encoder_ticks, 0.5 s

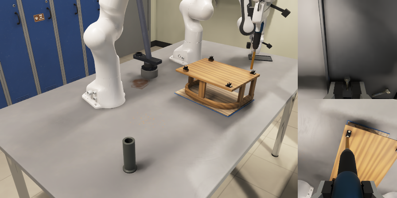R joints 27 21 20 90 -8 70 38, 542 98 346, 3 0 -100, 18 -98 0, 34. L joints -70 26 12 144 -26 12 -184, 332 714 16, 0 0 -100, 49 -87 0, 10. Camera 939 -1093 620, -58 67 -47, 76 65 0
2360,2285,2270,3071,1955,2840,2479,34,1253,2344,2188,3682,1749,2186,-44,10

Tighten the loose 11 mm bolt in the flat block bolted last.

2359,2292,2268,3073,1954,2831,2478,0,1253,2344,2188,3682,1749,2186,-44,10
